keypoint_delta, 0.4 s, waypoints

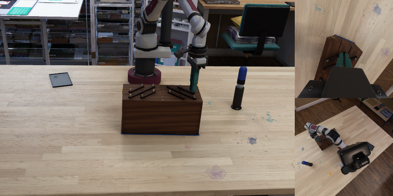R 205 629 1254, -1 100 0, 33 0 -94, 4. Camera 808, 2 48 88, 100 -4 0

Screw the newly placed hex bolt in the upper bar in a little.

R499500501486501498519501498
